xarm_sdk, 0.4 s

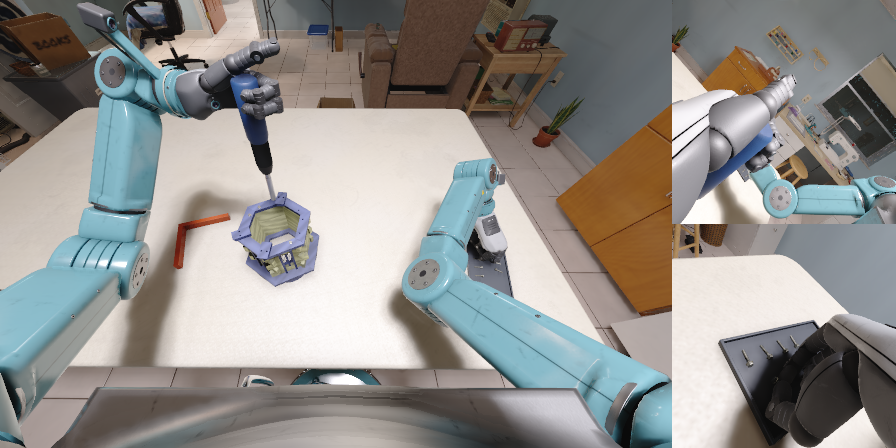R 445 -376 -2, 4 -15 -99, -96 -29 1, 0, tips 18 40 105, 19 53 107, 7 45 64. L 436 93 378, -79 -61 0, -61 79 8, 0, tips 67 -94 80, 22 -48 81, 5 -45 80. Base. Head 0 55. Camera 166 0 527, 57 0 -82, 0 -100 0
right.set_servo_cartesian([445.4, -376.0, -2.5, 179.6, -9.0, -73.0])
right.set_gripper_position(0)
right.move_thumb(17.9, 40.0, 105.2)
right.move_index(19.0, 53.2, 107.0)
right.move_middle(6.8, 45.1, 64.1)
left.set_servo_cartesian([436.3, 93.3, 378.4, 89.0, -85.5, -51.3])
left.set_gripper_position(0)
left.move_thumb(66.9, -94.1, 79.9)
left.move_index(21.6, -47.6, 81.5)
left.move_middle(4.9, -44.9, 80.1)
base.move(0.0, 0.0, 0.0)
head.move(0.1, 55.1)

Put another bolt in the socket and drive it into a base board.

right.set_servo_cartesian([445.4, -376.0, -0.5, 179.7, -9.0, -73.0])
right.move_thumb(18.1, 42.8, 104.1)
right.move_index(19.1, 50.3, 105.8)
right.move_middle(6.8, 45.2, 63.9)
left.set_servo_cartesian([435.3, 87.3, 384.3, 93.7, -85.5, -56.0])
left.move_thumb(63.4, -96.1, 80.1)
left.move_index(21.8, -47.2, 75.9)
left.move_middle(4.9, -44.7, 74.8)
